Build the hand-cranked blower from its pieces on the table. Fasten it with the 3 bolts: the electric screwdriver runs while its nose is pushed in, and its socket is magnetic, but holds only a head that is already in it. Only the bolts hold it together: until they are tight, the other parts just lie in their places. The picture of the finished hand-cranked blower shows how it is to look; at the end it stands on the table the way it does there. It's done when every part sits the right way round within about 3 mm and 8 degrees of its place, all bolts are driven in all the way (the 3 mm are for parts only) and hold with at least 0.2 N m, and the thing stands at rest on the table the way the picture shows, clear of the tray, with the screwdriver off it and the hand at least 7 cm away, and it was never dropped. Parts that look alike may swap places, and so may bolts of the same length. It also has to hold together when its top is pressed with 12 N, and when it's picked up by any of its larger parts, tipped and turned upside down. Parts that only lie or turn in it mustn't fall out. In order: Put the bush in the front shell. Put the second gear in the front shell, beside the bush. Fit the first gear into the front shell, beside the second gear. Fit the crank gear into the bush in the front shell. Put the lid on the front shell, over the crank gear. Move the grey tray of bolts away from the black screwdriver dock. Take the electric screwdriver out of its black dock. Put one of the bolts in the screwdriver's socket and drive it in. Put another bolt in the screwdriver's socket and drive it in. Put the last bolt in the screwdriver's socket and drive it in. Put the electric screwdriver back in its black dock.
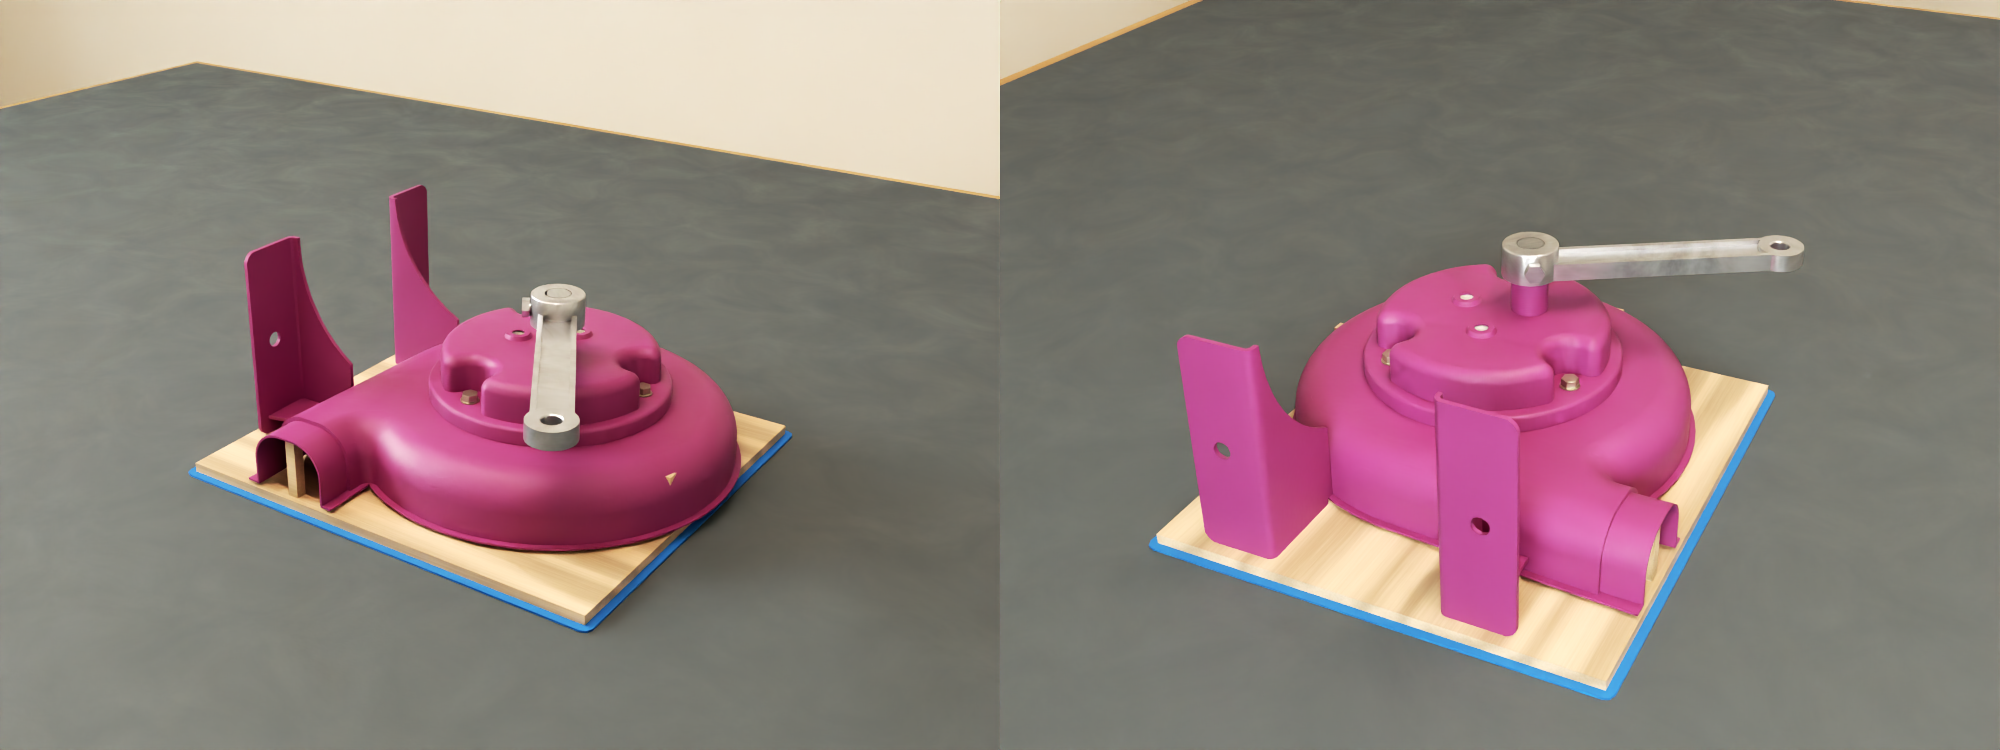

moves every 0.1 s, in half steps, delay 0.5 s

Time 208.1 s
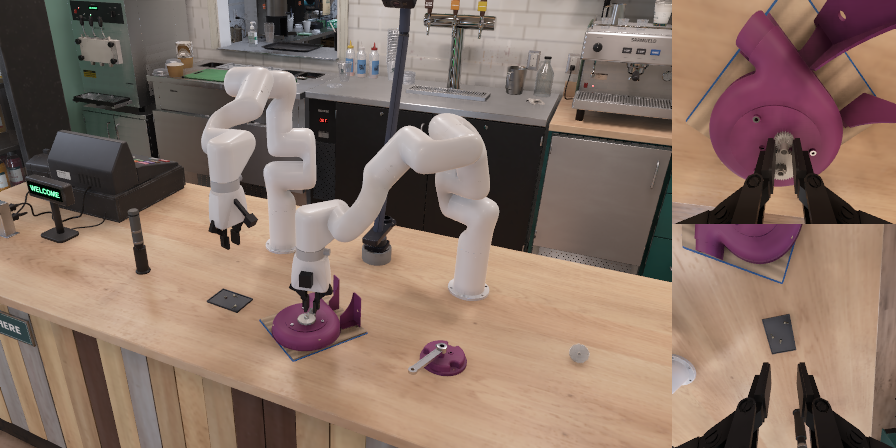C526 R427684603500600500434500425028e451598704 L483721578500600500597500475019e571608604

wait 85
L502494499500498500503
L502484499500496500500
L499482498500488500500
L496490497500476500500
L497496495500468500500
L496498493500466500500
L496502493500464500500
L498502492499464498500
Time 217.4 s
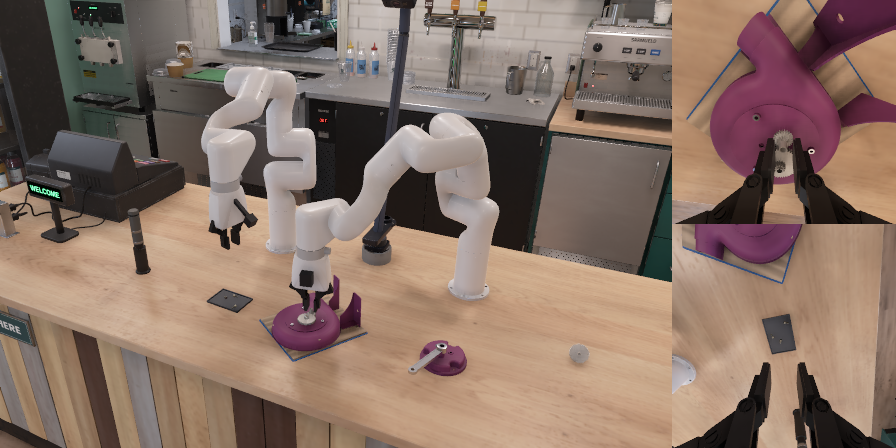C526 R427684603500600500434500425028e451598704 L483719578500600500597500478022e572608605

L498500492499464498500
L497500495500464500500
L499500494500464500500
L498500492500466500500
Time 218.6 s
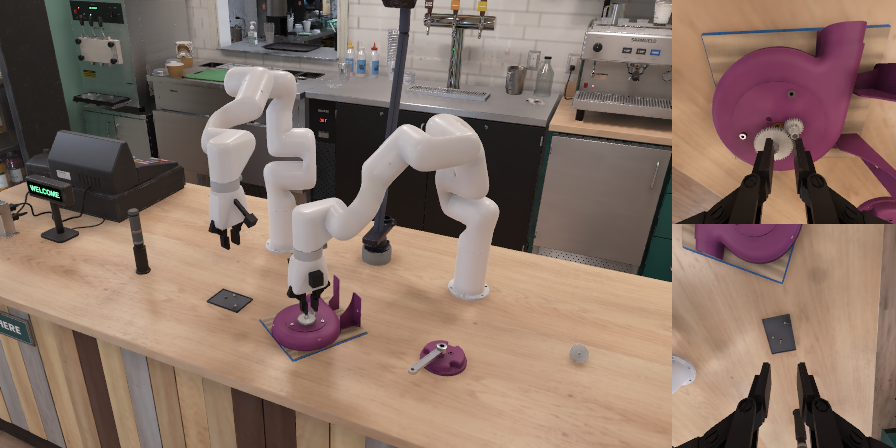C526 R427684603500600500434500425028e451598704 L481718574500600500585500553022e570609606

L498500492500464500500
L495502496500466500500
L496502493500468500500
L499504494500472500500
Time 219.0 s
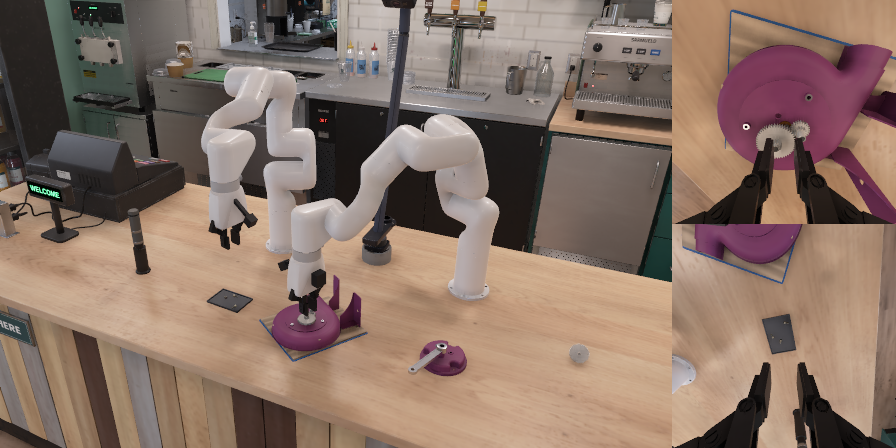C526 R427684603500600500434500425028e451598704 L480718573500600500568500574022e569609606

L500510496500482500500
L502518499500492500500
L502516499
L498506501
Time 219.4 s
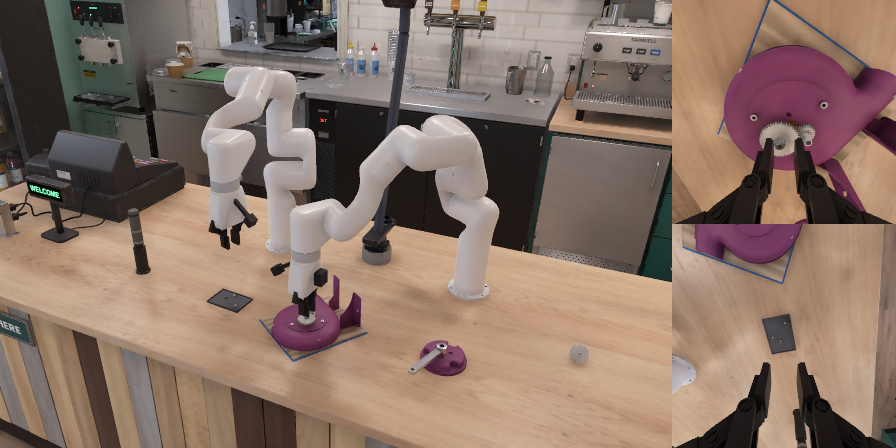C526 R427684603500600500434500425028e451598704 L480718571500600500546500589022e568610606

hold
hold
hold
hold
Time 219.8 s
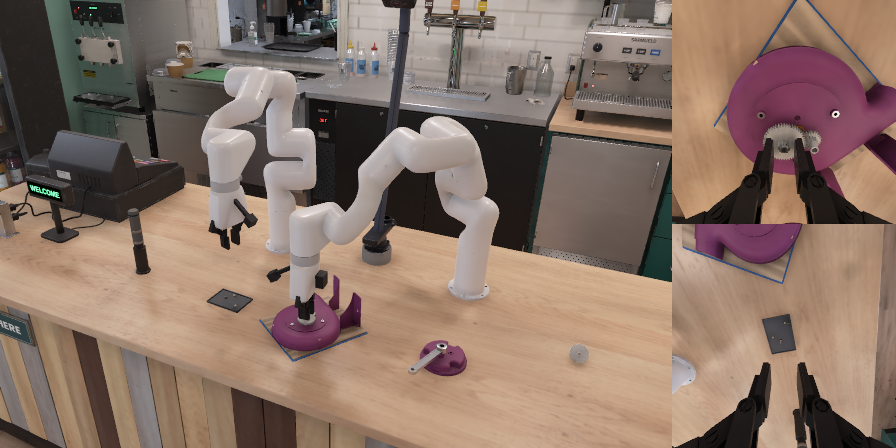C526 R427684603500600500434500425028e451598704 L480721570500600500535500594022e566611606

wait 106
L496500502
L495500503
hold
hold
L500500500
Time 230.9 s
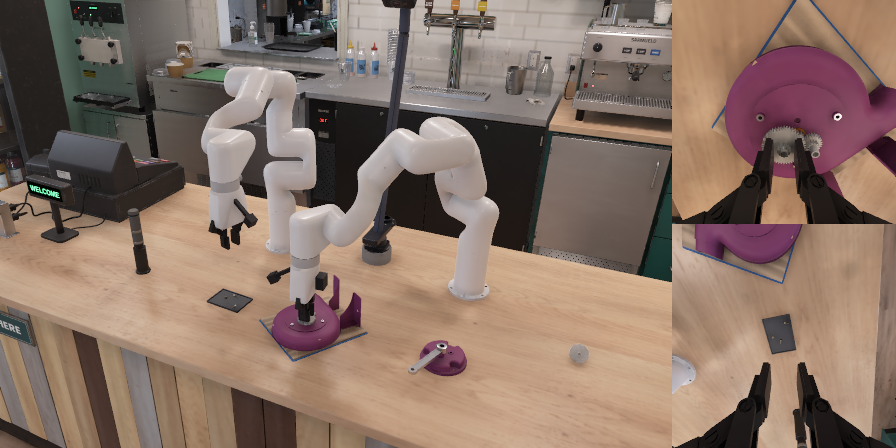C526 R427684603500600500434500425028e451598704 L480721570500600500535500594022e566611606

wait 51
L500500500500500500478
hold
hold
hold
hold
hold
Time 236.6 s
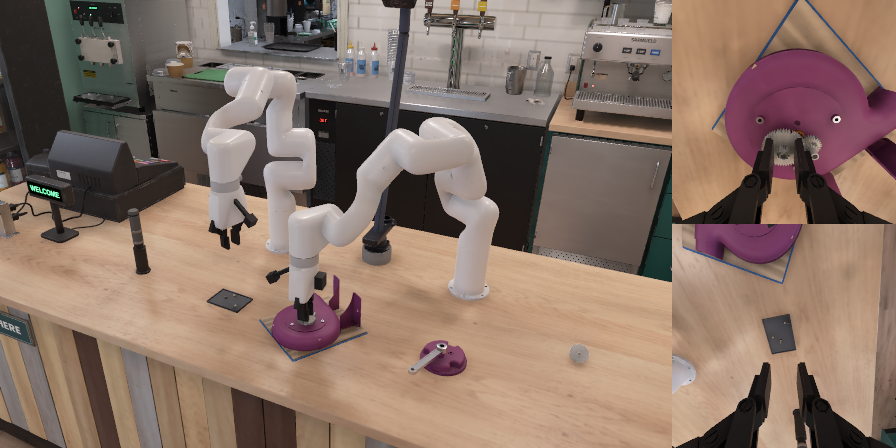C526 R427684603500600500434500425028e451598704 L479721571500600500535500594022e566611606

hold
hold
hold
hold
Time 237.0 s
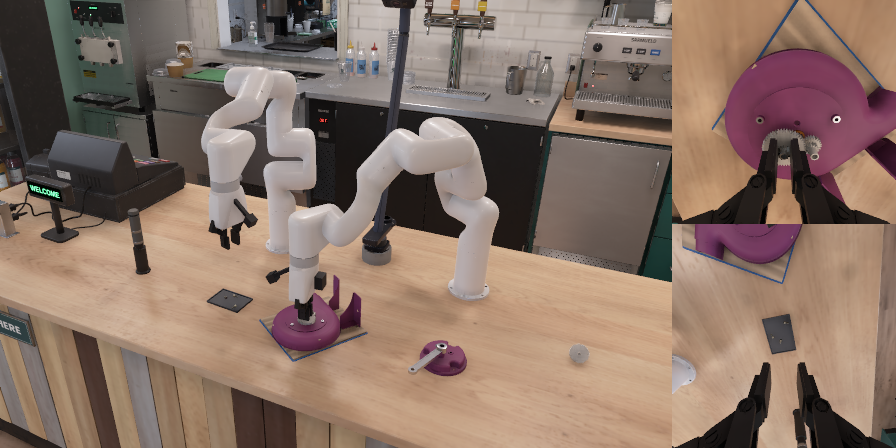C526 R427684603500600500434500425028e451598704 L479721571500600500535500594013e566611606

hold
hold
hold
L500500500500500500514
L500500500500500500509
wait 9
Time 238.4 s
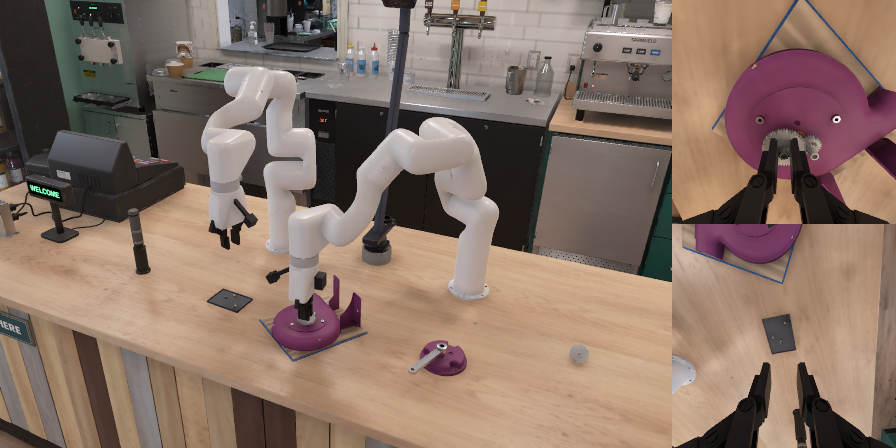C526 R427684603500600500434500425028e451598704 L479721571500600500535500594014e566611606

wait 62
L501492502
L502482504500500500497
L504480507
L508490514
L511498521
L513500525
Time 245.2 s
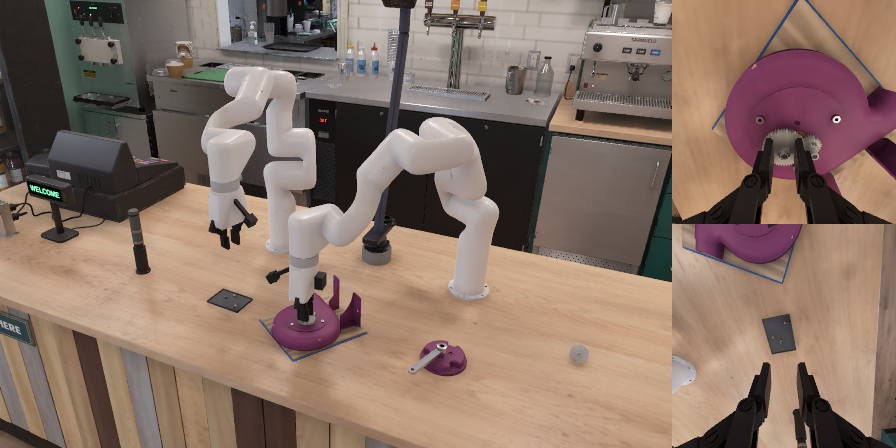C526 R427684603500600500434500425028e451598704 L479721571500600500535500594022e566611606

L515500519
L514506518
L509510513
L502514508
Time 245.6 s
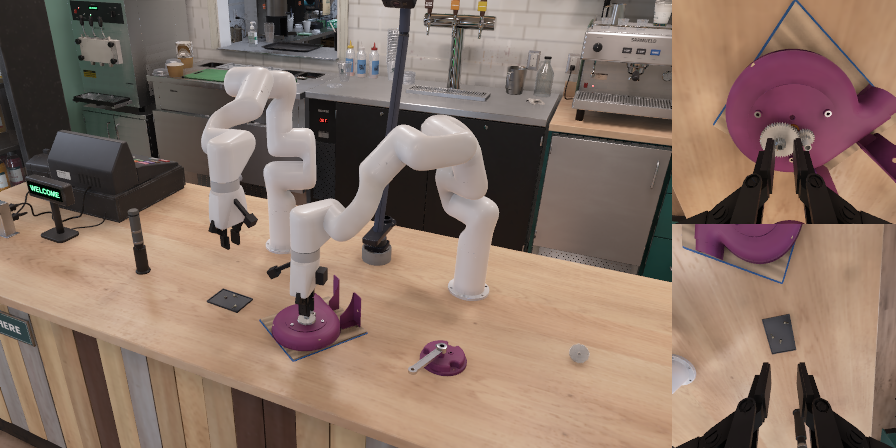C526 R427684603500600500434500425028e451598704 L480718573500600500535500594019e569609608

L501514502
hold
hold
hold
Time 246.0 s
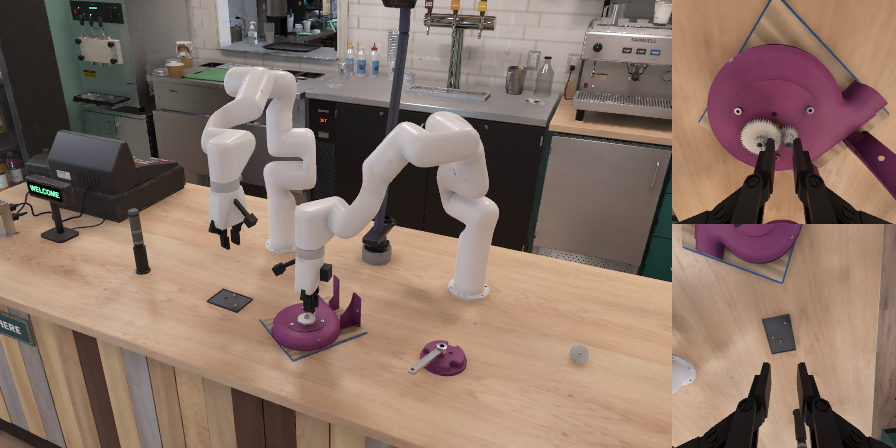C526 R427684603500600500434500425028e451598704 L483719577500600500535500594019e571607609

L500500500
hold
hold
hold
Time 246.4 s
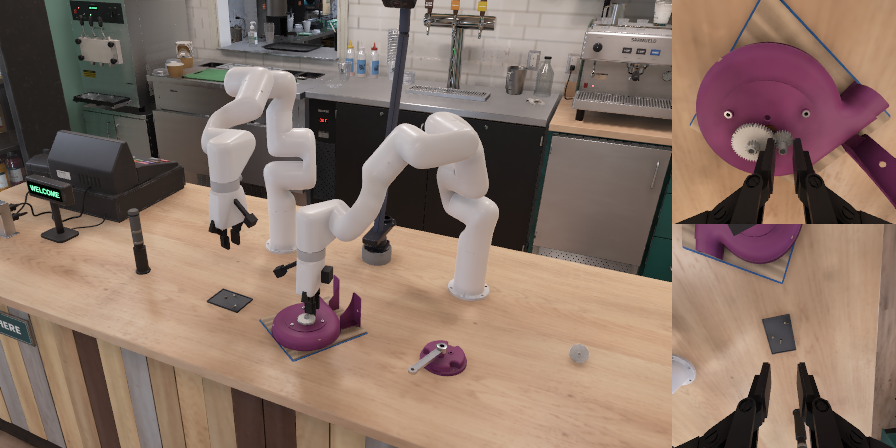C526 R427684603500600500434500425028e451598704 L483721578500600500535500594019e570608609

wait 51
L501500497
hold
hold
hold
hold
hold
hold
hold
hold
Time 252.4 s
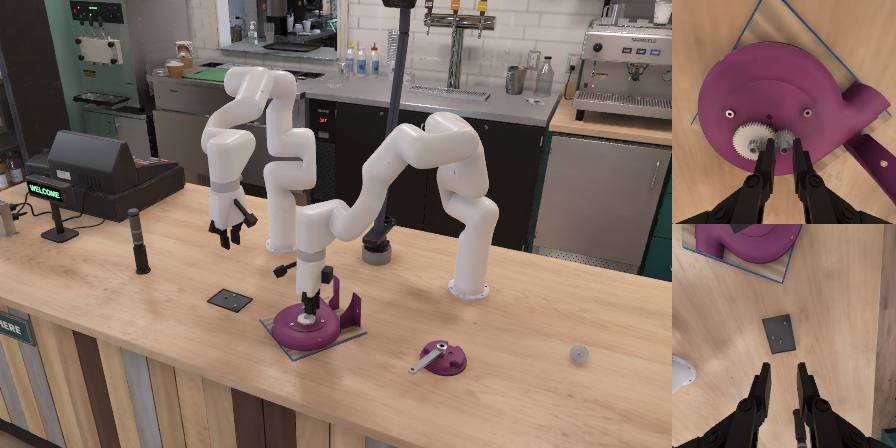C526 R427684603500600500434500425028e451598704 L483721578500600500535500594019e570608609

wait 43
L500500500500500500481
hold
hold
hold
hold
hold
hold
hold
hold
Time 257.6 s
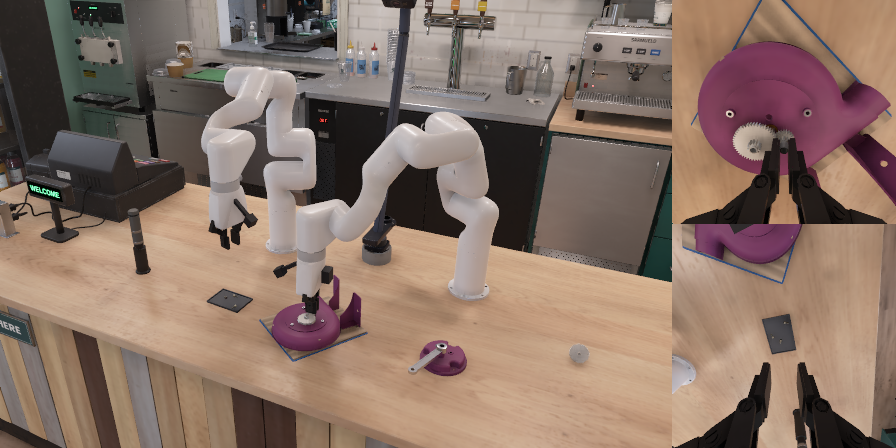C526 R427684603500600500434500425028e451598704 L483721578500600500535500594008e570608609

hold
hold
hold
L500500500500500500514
L500500500500500500511
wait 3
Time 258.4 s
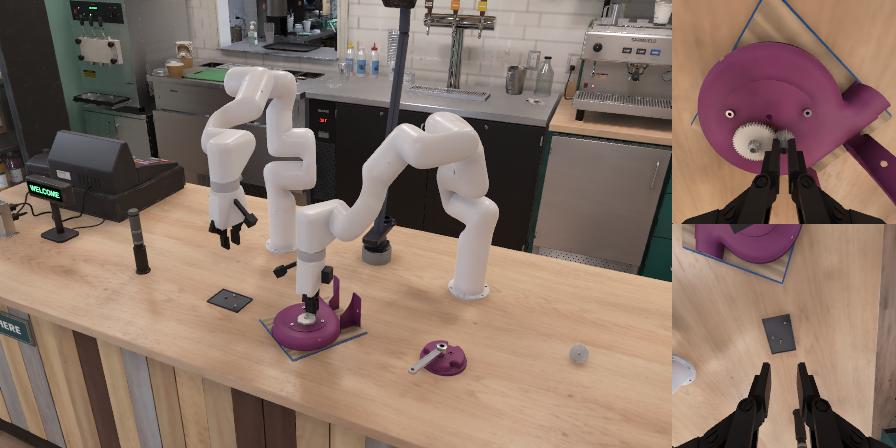C526 R427684603500600500434500425028e451598704 L483721578500600500535500594008e570608609

hold
hold
hold
hold
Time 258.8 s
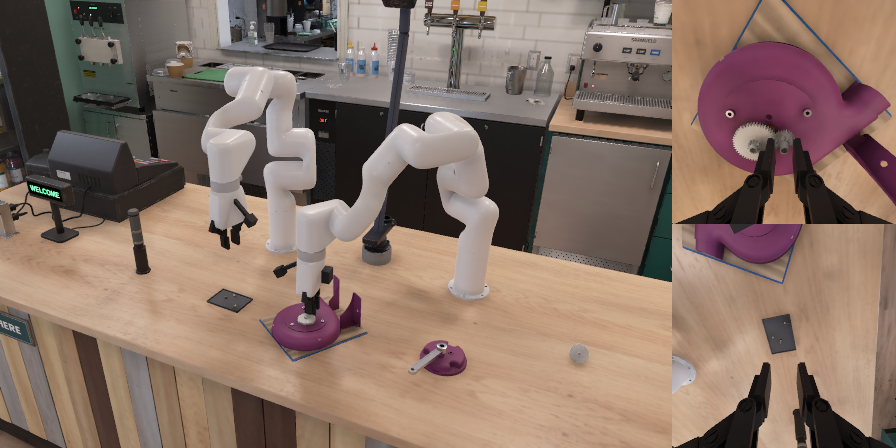C526 R427684603500600500434500425028e451598704 L483721578500600500535500594019e570608609

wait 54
L500488500
L500470500
L503452496500498500540
L512448493499496498540
L532452483500492500540
L562460472502484499540
L588470460502476499537
L596474463500474500500
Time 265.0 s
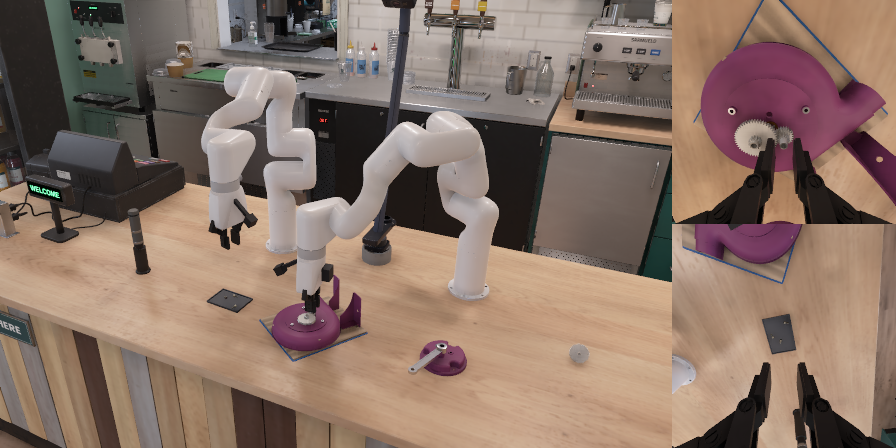C526 R427684603500600500434500425028e451598704 L483717578499600500535500594019e572606610

L602476462500474500500
L598480459502474499500
L596486460501472497500
L595484461499472498500
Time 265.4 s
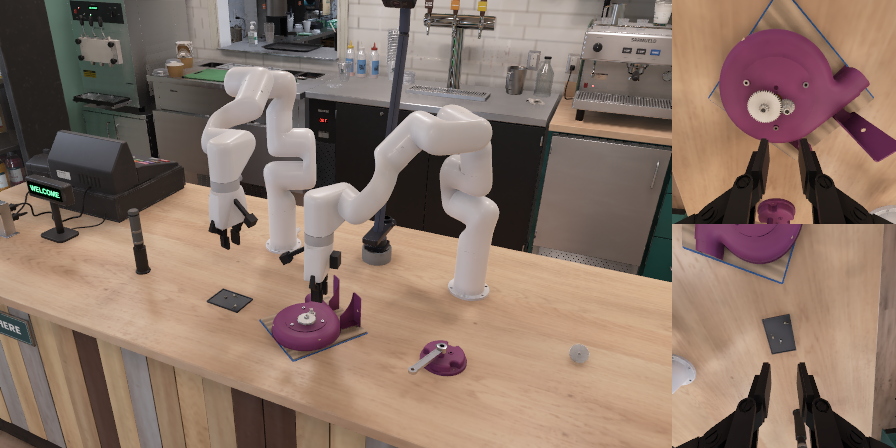C526 R427684603500600500434500425028e451598704 L493707573500600500526500597041e583602614

L596486463500472500500
L602488462502472499500
L602494466502474499500
L606494469499472498500
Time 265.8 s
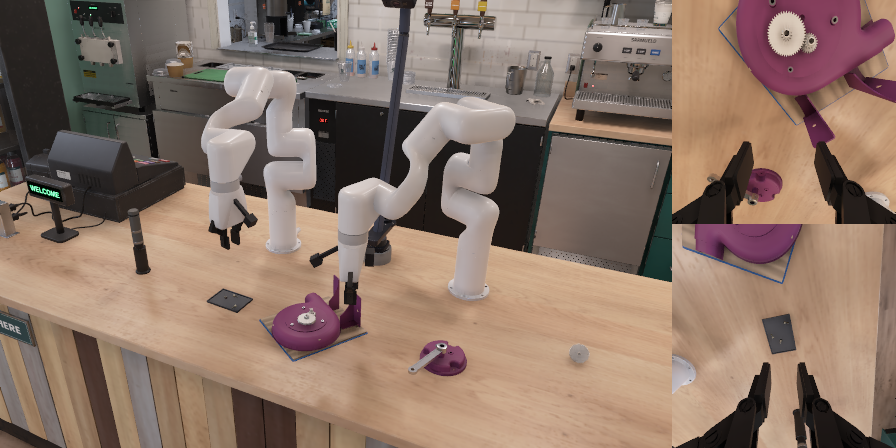C526 R427684603500600500434500425028e451598704 L514702564499600500506500600064e596598621

L606496473499472498500
L602500475500472500500
L602502475500470500500
L602502475501472497500
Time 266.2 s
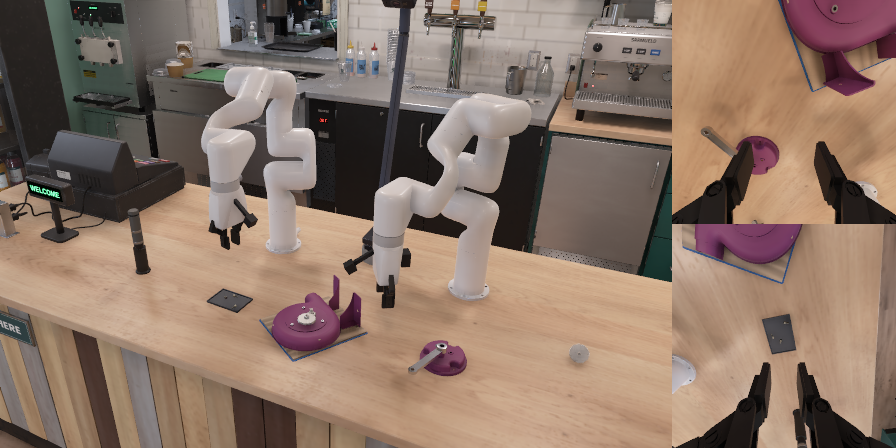C526 R427684603500600500434500425028e451598704 L536699556500600500485500599064e605598628

L603502477501472497500
L606506482500472500500
L603508486500472500500
L606512491499470498500
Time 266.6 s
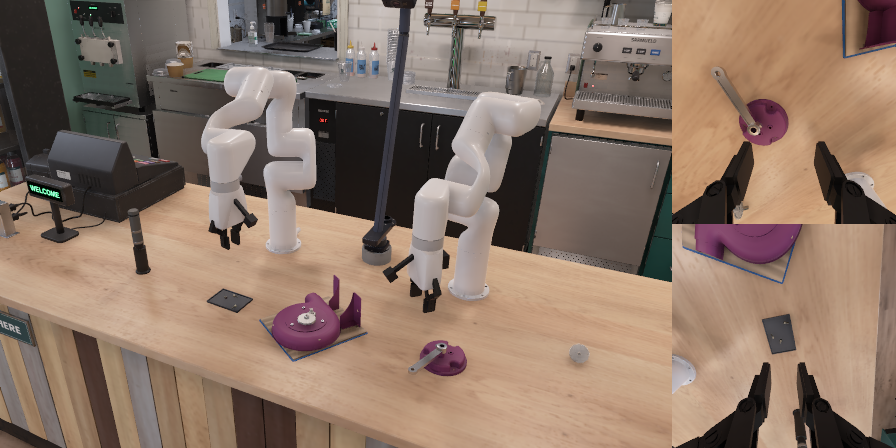C526 R427684603500600500434500425028e451598704 L559699550499600500464500593064e612599635

L607514493499470498500
L609516492499472498500
L605518494500472500500
L607516497500472500500
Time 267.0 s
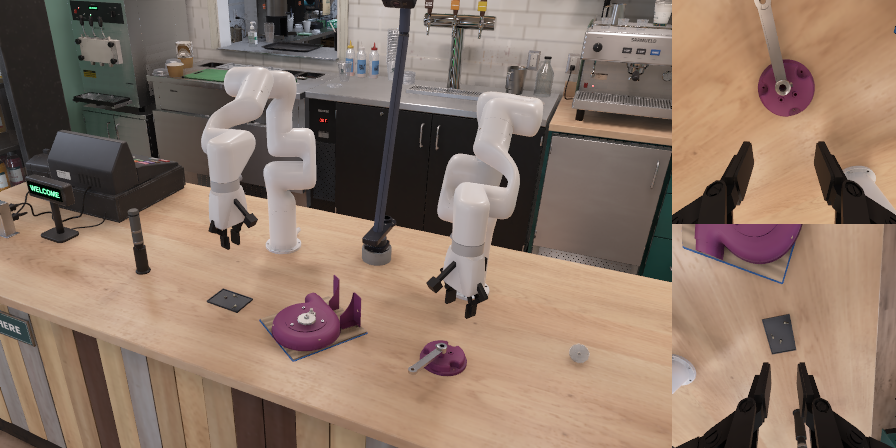C526 R427684603500600500434500425028e451598704 L581700546499600500445500584064e614600640

L607514497499472498500
L608516499499472498500
L601522503501472497500
L602524504499472498500
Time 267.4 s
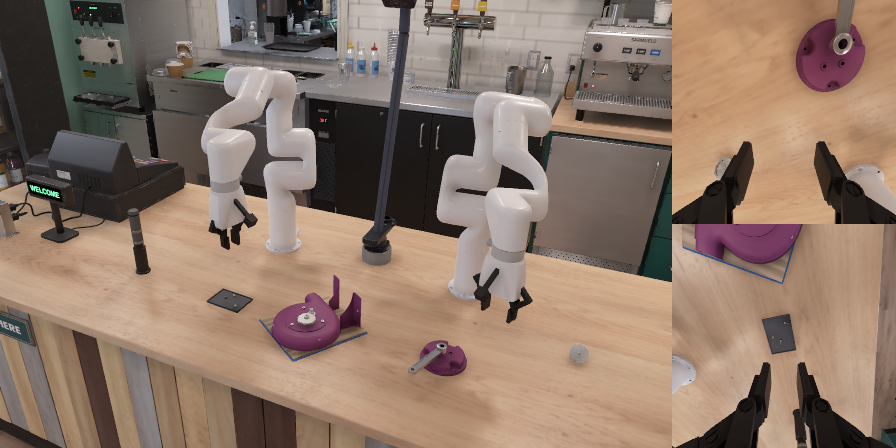C526 R427684603500600500434500425028e451598704 L605703544500600500428500570064e613600641

L598524505499474498500
L594524506500474500500
L576522507500478500500
L558516507499482498500
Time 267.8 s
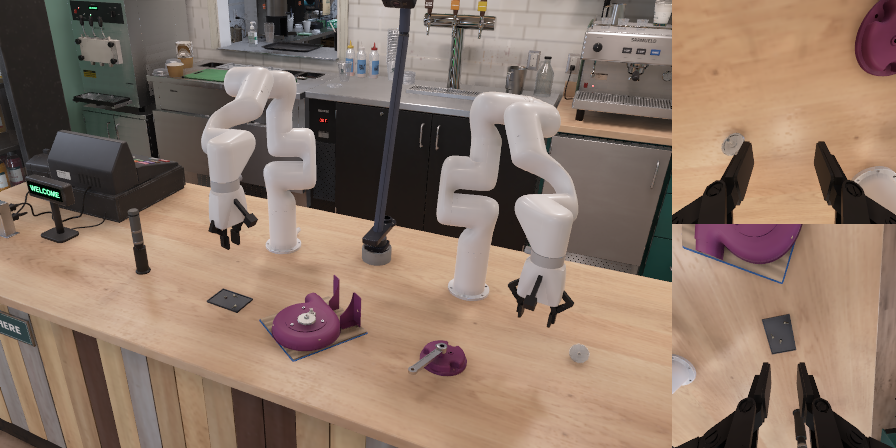C526 R427684603500600500434500425028e451598704 L628707544499600500415500553064e612599637

L536510504499490498500
L514506501
hold
hold
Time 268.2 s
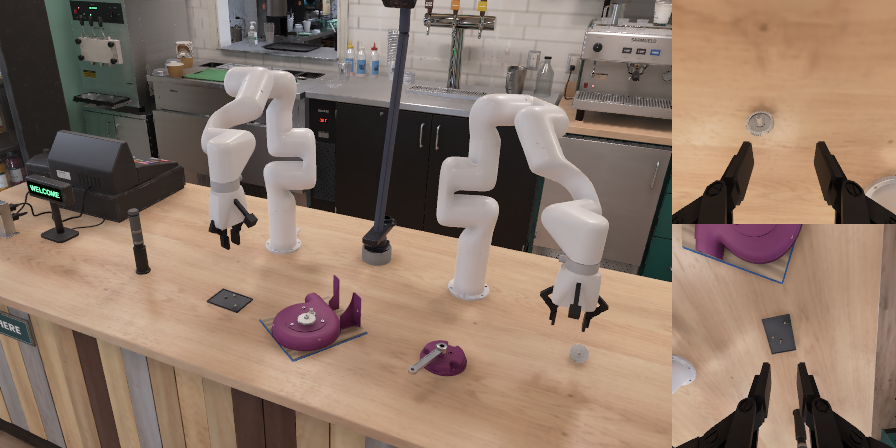C526 R427684603500600500434500425028e451598704 L649712545499600500406499535064e611598627

hold
hold
hold
hold
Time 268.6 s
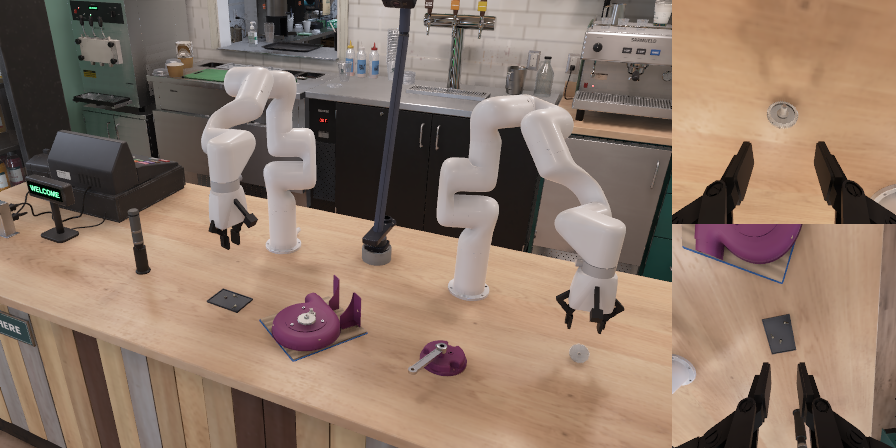C526 R427684603500600500434500425028e451598704 L656714546500600500404500529064e611598624

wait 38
L498502496500502500460
L497510490500506500500
L495518482500512500500
L490524473500516500500
L488526468500518500500
L489524474500516500500
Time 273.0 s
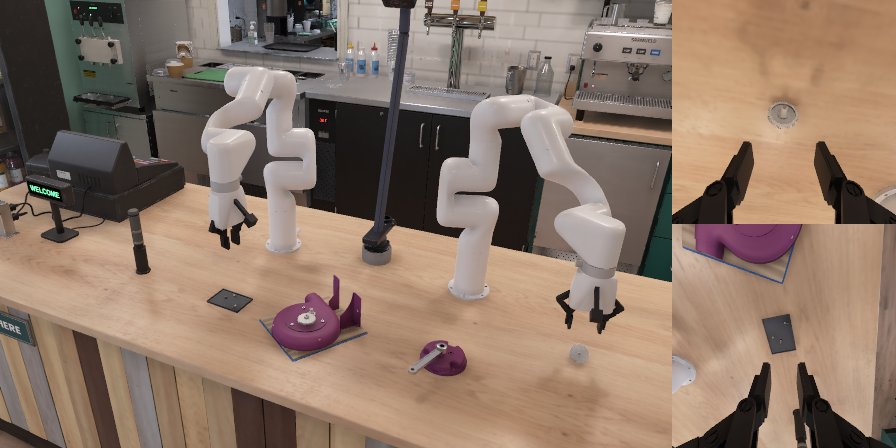C526 R427684603500600500434500425028e451598704 L656714546500600500404500529064e611598624

L492516481499510498500
hold
L498502496500502500500
hold
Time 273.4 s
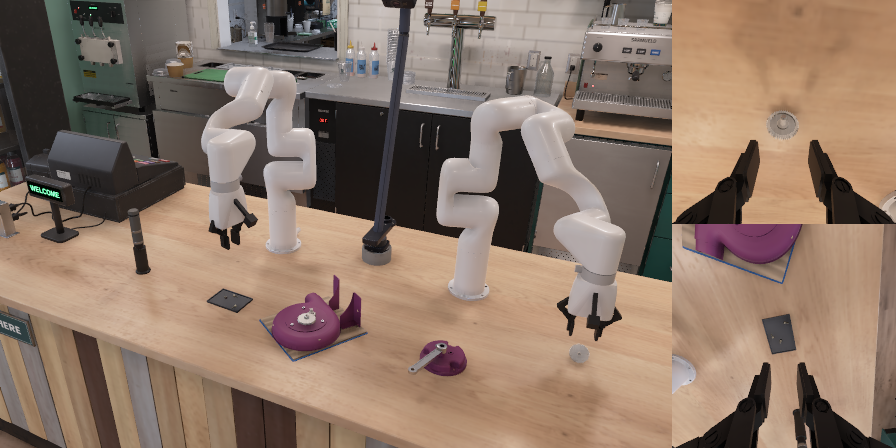C526 R427684603500600500434500425028e451598704 L654718541500600500408500538043e610599615

L500500500
hold
hold
hold
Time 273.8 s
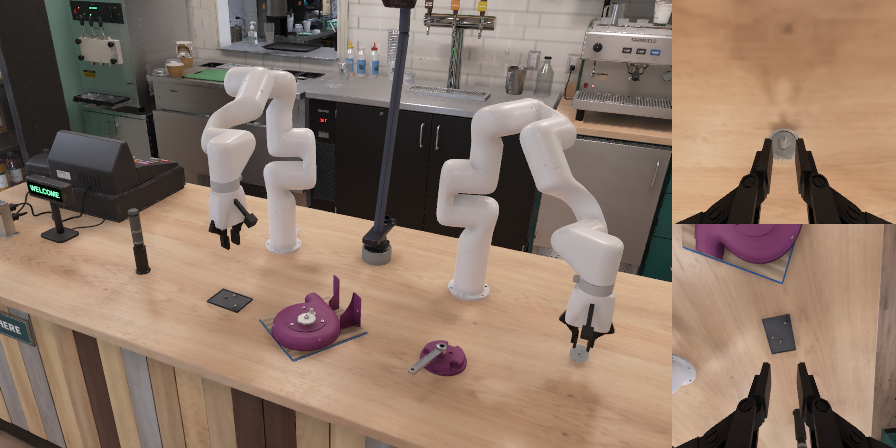C526 R427684603500600500434500425028e451598704 L652721538501600500410500544024e609599611

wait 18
L500502500
L501512502
L502524504
L502530504499502498500
L500530500
L500528500500500500500
